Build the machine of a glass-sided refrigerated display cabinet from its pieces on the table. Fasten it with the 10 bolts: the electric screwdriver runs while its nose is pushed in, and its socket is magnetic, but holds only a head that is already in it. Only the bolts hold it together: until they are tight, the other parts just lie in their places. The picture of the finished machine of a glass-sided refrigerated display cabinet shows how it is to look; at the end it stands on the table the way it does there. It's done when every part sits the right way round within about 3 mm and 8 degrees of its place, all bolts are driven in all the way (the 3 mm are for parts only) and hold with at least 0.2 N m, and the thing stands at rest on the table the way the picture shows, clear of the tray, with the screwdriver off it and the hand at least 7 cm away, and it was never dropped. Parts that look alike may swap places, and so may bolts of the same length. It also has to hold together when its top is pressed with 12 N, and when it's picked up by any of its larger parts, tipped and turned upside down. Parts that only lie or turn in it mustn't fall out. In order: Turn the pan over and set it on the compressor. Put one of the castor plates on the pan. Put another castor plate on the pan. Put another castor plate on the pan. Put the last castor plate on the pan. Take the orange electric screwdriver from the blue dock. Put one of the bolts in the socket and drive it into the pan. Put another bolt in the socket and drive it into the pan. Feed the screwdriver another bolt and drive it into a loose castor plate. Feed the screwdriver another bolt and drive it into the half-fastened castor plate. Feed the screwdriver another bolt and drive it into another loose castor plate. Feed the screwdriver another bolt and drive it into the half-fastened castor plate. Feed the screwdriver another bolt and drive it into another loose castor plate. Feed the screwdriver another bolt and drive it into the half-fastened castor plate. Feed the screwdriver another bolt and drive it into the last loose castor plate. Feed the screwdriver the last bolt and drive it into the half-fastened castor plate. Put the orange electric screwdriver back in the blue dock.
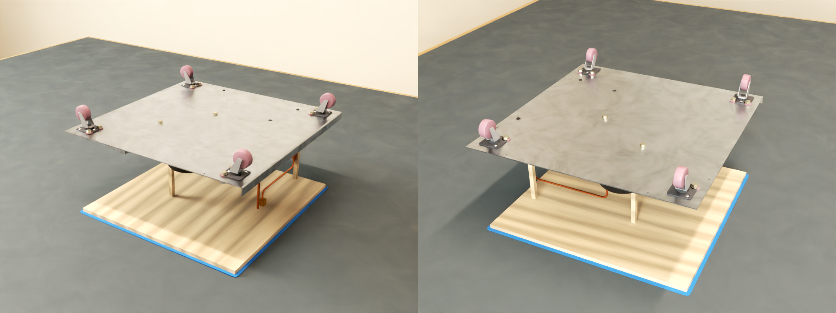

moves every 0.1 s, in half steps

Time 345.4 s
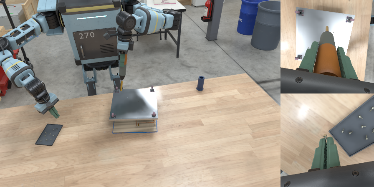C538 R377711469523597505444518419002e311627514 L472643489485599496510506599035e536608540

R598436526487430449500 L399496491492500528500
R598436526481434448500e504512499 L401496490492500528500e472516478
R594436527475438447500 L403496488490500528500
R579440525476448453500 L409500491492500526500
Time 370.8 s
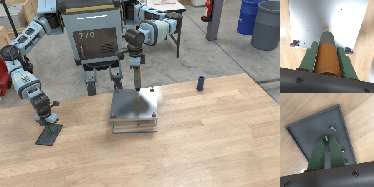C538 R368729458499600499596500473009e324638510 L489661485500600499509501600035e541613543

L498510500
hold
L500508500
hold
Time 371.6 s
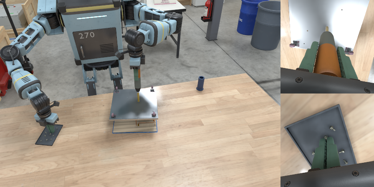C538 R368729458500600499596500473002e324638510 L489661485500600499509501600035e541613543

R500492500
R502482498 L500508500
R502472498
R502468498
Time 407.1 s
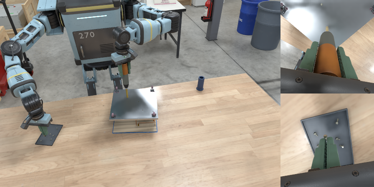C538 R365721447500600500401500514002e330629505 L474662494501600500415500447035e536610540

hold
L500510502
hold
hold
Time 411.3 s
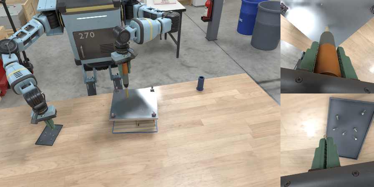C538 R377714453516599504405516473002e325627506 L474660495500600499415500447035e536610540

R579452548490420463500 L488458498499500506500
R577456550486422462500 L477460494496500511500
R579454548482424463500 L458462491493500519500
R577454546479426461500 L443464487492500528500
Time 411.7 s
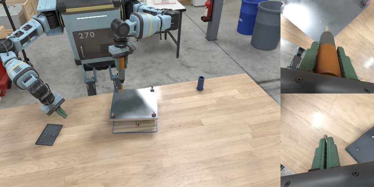C538 R394704464538592509443531424002e320628509 L469651494492600497416491447035e536607539

R577452546473426458500e491510506 L430466483491500534500
R575452546469430459500 L426470482490500536500
R570452545467434459500 L424472484490500536500
R564454544467442461500 L431474485491500534500
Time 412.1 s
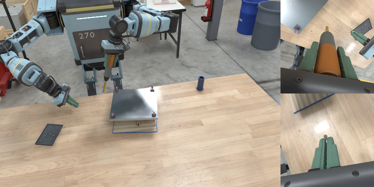C538 R410693473557580515499520402002e319630510 L453645490467594490421466449035e534610538

R555462535470454466500 L441484486492500528500e491514493
R541470526478468475500 L456494489493500519500
R527480516487482486500 L470504493496500511500
R514490510495492493500 L483508497
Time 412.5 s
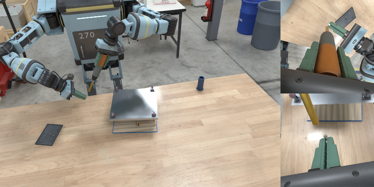C538 R419686479567572518526500403002e319633511 L443644487453587486427453450035e532613536

R505496503 L493506497500500502500
L498504498
R500500500
hold
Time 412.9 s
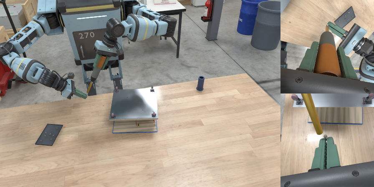C538 R420686480568571519527499404002e319634511 L442645487452587486427452450035e531614536

L500498502
hold
hold
L500498500
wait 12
L500500498
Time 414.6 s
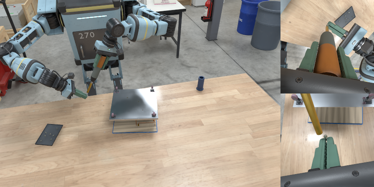C538 R420686480568571519527499404002e319634511 L442645487453587486427452450035e531614536

L499504494
L501508492
L501506492
R500498500 L499502494
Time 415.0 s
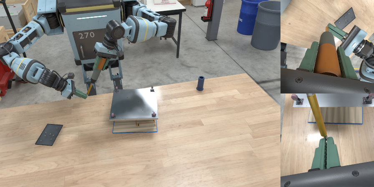C538 R420686480568571519527499404002e319634511 L442647485453587486427452450035e531615535

L498500498
L500500502
L503502504
L502500500
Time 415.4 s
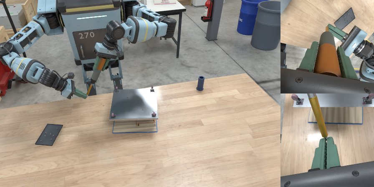C538 R420685480568571519527499404002e319634511 L442647486452587486428452450035e531615535

L499498494
L495496495
L494496499
L495496505496504501500
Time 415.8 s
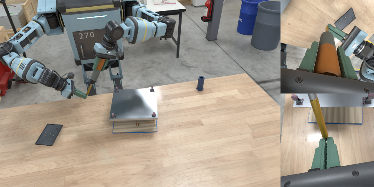C538 R420685479568571519527499404002e319633511 L441647485453587486427453451035e529615535

L499498508492512501500
L503498506484528499500
L504500501475546496500
L504500499470556493500
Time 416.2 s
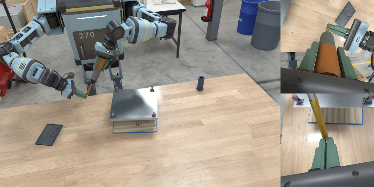C538 R420685480568571519527499404002e319634511 L441647485452586485416450478035e531616535

L500498498468558493500
L498496498468560491500
L496496501466560491500
L498498502466560491500
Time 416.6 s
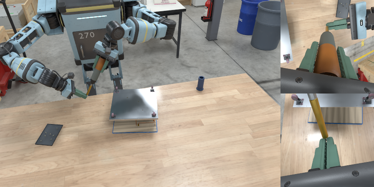C538 R420685479568571519527499404002e319633511 L441647485452586485414457528035e530617535

L501498504466560491500
L503498504466560493500
L503498504466562493500e505500503
L502500502468562491500
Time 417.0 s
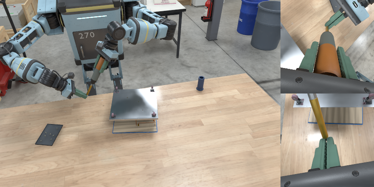C538 R420685480568571519527499404002e319634511 L441647486451586485435475572035e531618536

L500498502468560491500
L500498502472552492500
L500498502477540494500
L500498502487524496500
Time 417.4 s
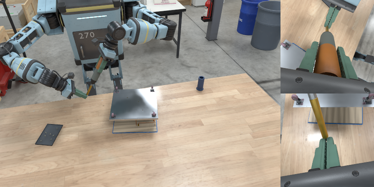C538 R420685480568571519527499404002e319634511 L441647486450585485461493592035e531619536

L500498502496510499500
hold
hold
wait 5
R500502500500500500514
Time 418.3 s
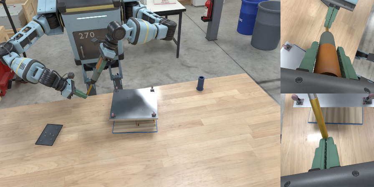C538 R420685480568571519527499404001e319634511 L441647486450585485465496594035e531619536

R500502500500500500511
R500500500
hold
hold
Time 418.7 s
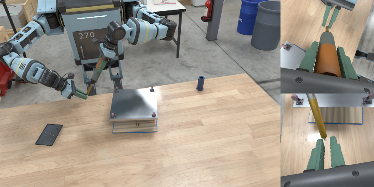C538 R420685480568571519527499404012e319634511 L441647486450586486465495594035e531619536

R498500500 L502496500
R494502499 L504492501
R483508493505506505500 L517486505500500498500
R471516487510514512500 L532484511501500494500
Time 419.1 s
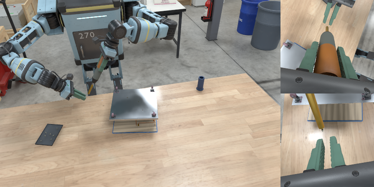C538 R417687478567572518524503403012e318634511 L444646487452586486465496594035e532618536

R457528475518526521500 L558486519502500489500
R445540465525538530503 L578492528506500485500
R437548460531552537500 L596496531507500479500
R432554459531560541495 L605500533508500474500
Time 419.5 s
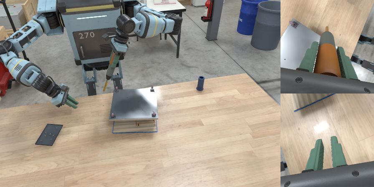C538 R405696471554583515489524403014e318631511 L461645492464593490465497593035e539615542

R428556455530566544500e512478488 L611502534508500474500
R429554453526570544500 L613500534508500474500
R429552453521572541500 L615500533508500474500e540478548
R429554453517572540500 L613498534508500474500
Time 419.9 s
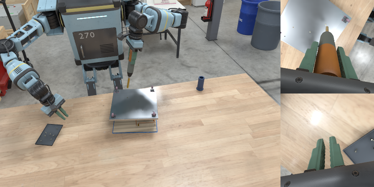C538 R390708461532594509435528429011e321628508 L486645500482598495464498593035e549611552

R429554453511574541500 L607504533508500474500
R433552452507576539500 L598514530506500477500
R438552456502572534500 L579528525505500483500
R445550461499562529500 L554538519504500487500
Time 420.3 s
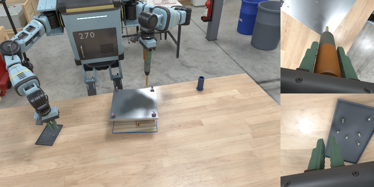C538 R376719451509600502404509475011e328629505 L505650505497600499464500593035e556611562

R459544470497544521500 L529540513
R472538480498528512500 L512534508502500498500
R486528490497516507500 L503524504
R495518497 L500516502
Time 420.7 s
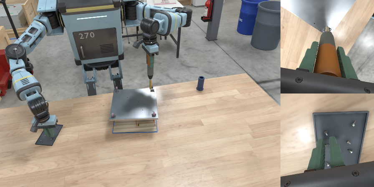C538 R370726447500600500400500494011e334633504 L507657507499600500464500593035e557614565

R498510500 L500508502
hold
hold
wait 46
R500500498500502500500 L502500502
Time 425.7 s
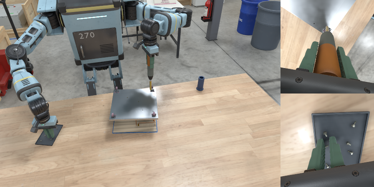C538 R370727447500600500400500494011e334634504 L507658507499600500464500593035e557614565

R500500498500504500500 L504502501
R502502498500508500500 L504504501
R504504497500510500500 L502504502
R502506498 L498502500
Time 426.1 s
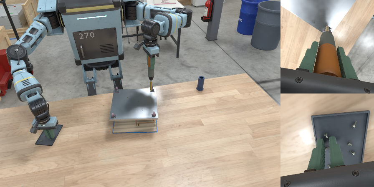C538 R371728447500600500400500500011e335634504 L508659507499600500464500593035e558615566

R500508498500504500500 L496500499
R500508500 L493500497
R500508502 L493500497500500500500
R498506500 L498502498
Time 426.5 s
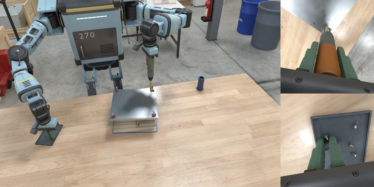C538 R371729447500600500400500501011e336635504 L507659507500600500464500593035e557615565

R498504500 L502502502
R500502500
L502498502
hold
hold
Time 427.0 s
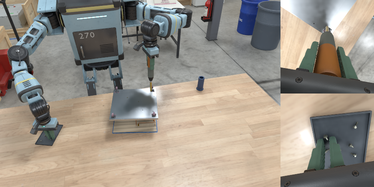C538 R371729447500600500400500501011e336636504 L508660507499600500464500593035e558615566

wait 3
L500498500
L500502500
L500506498
L500508500
